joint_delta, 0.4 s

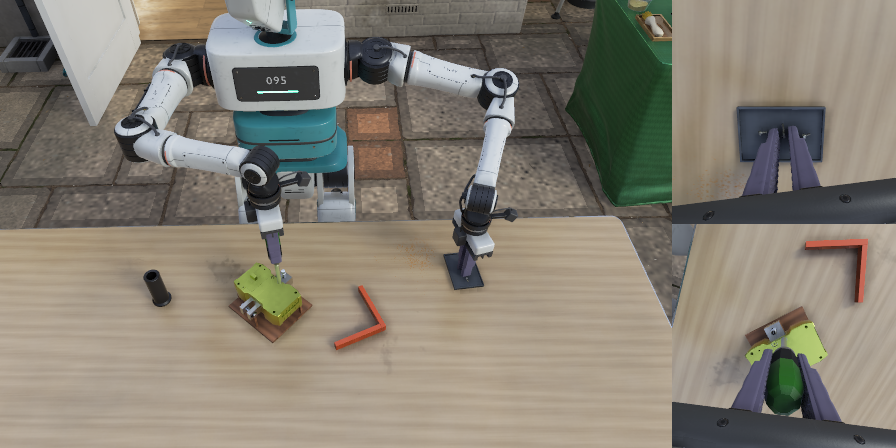R joints 93 10 -86 79 -88 95 -34, 486 -6 199, 1 0 -100, 97 23 1, 32. L joints 66 76 -86 94 -97 71 -56, 408 464 16, 0 0 -100, 97 26 0, 13. Torso joints 345. Base. Camera 1278 155 1173, -67 -2 -75, 1 100 -3

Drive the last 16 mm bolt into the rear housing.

R492502496502496491499468 L508515510496511515477496 B500500500
